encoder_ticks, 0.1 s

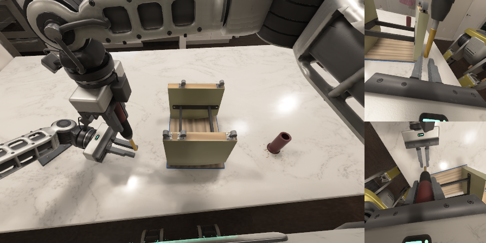R joints 100 -7 -93 87 -80 87 12, 341 124 1024, 0 0 -100, 99 -14 0, 30. L joints 32 53 -62 86 141 -70 71, 342 136 866, -25 -94 -25, -97 26 0, 15. Torso joints 442. Base. Head -4 53. Camera 114 -5 1307, 60 -4 -80, -7 -100 0
3184,1965,995,3036,1136,3036,2180,30,2416,2653,1337,3028,3649,1252,2853,15,442,0,0,2048,2003,2650

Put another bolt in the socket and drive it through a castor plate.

3185,1965,996,3037,1137,3036,2180,20,2416,2655,1339,3026,3651,1248,2851,12,442,0,0,2048,2003,2649
